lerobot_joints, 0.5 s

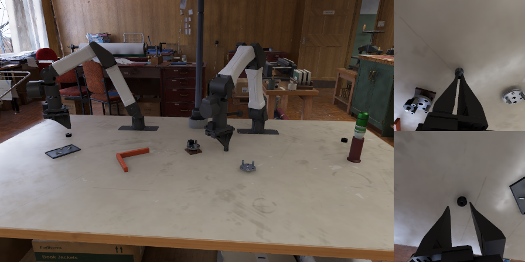R joints -66 22 94 64 89 -4, 188 -592 53, 2 1 -100, 88 47 2, 44. L joints 34 17 106 56 89 -13, 308 140 30, 1 -2 -100, 74 67 -1, 7. Camera 1361 104 476, -94 -8 -35, -8 100 0
{"right_j1.pos": -66.4, "right_j2.pos": 21.7, "right_j3.pos": 94.3, "right_j4.pos": 64.3, "right_j5.pos": 88.7, "right_j6.pos": -4.2, "right_grip.pos": 59, "left_j1.pos": 34.5, "left_j2.pos": 16.6, "left_j3.pos": 106.3, "left_j4.pos": 56.3, "left_j5.pos": 89.5, "left_j6.pos": -13.3, "left_grip.pos": 9}

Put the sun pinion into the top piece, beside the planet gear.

{"right_j1.pos": -66.4, "right_j2.pos": 21.7, "right_j3.pos": 94.3, "right_j4.pos": 64.3, "right_j5.pos": 88.7, "right_j6.pos": -4.2, "right_grip.pos": 59, "left_j1.pos": 34.6, "left_j2.pos": 14.7, "left_j3.pos": 101.5, "left_j4.pos": 63.0, "left_j5.pos": 89.5, "left_j6.pos": -13.3, "left_grip.pos": 0}
